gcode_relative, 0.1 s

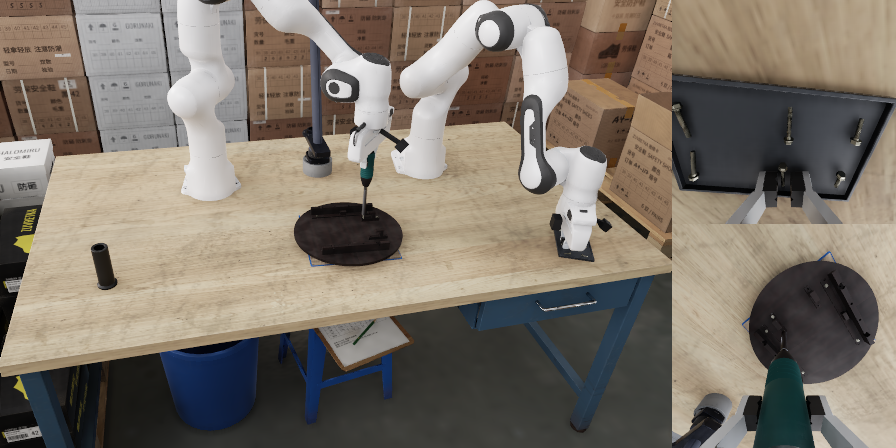R 356 54 220, 0 0 -100, 75 -67 0, 36. L 570 594 16, 0 0 -100, 94 -35 0, 10. Camera 1710 -426 961, -80 23 -56, 26 97 4

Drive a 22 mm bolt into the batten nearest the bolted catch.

T1 G91 G1 X0.0 Y0.0 Z0.0 A0.0 B0.0 C0.0 S26.6
